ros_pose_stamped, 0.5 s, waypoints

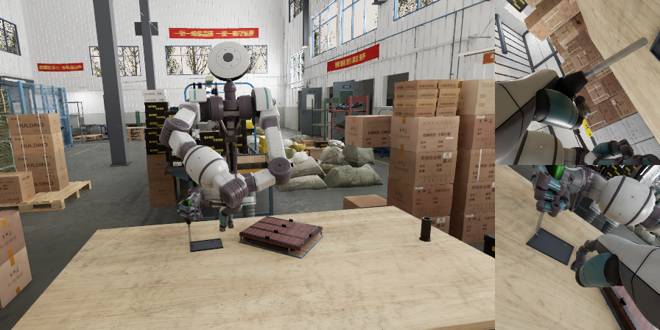R 675 -88 98, 0 0 -100, -100 0 0, 0, tips 44 95 117, 40 136 149, 8 50 80. L 608 -209 181, 87 49 2, -49 87 -8, 0, tips 48 -77 128, 29 -50 82, 7 -50 81. Base. Camera 1887 -155 630, -97 13 -19, 14 99 -3
right_pose: {position: {x: 0.6747, y: -0.0882, z: 0.0980}, orientation: {x: 0.709, y: -0.705, z: 0.001, w: 0.002}}
right_gripper: {position: 0.0000}
right_thumb: {thumb_x: 0.0443, thumb_y: 0.0954, thumb_z: 0.1171}
right_index: {index_x: 0.0402, index_y: 0.1362, index_z: 0.1494}
right_middle: {middle_x: 0.0077, middle_y: 0.0499, middle_z: 0.0803}
left_pose: {position: {x: 0.6079, y: -0.2093, z: 0.1811}, orientation: {x: -0.206, y: 0.668, z: 0.154, w: 0.699}}
left_gripper: {position: 0.0000}
left_thumb: {thumb_x: 0.0475, thumb_y: -0.0767, thumb_z: 0.1278}
left_index: {index_x: 0.0294, index_y: -0.0504, index_z: 0.0815}
left_middle: {middle_x: 0.0075, middle_y: -0.0503, middle_z: 0.0809}
base: {forward: 0.0000, left: 0.0000, turn_left: 0.000}

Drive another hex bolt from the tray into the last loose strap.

right_pose: {position: {x: 0.6750, y: -0.0881, z: 0.0987}, orientation: {x: 0.709, y: -0.705, z: 0.001, w: 0.001}}
right_thumb: {thumb_x: 0.0444, thumb_y: 0.0955, thumb_z: 0.1167}
right_index: {index_x: 0.0402, index_y: 0.1362, index_z: 0.1493}
right_middle: {middle_x: 0.0078, middle_y: 0.0501, middle_z: 0.0802}
left_pose: {position: {x: 0.6150, y: -0.2213, z: 0.1705}, orientation: {x: -0.156, y: 0.685, z: 0.098, w: 0.705}}
left_thumb: {thumb_x: 0.0462, thumb_y: -0.0796, thumb_z: 0.1259}
left_index: {index_x: 0.0300, index_y: -0.0573, index_z: 0.0734}
left_middle: {middle_x: 0.0075, middle_y: -0.0573, middle_z: 0.0719}
base: {forward: 0.0001, left: 0.0000, turn_left: 0.000}
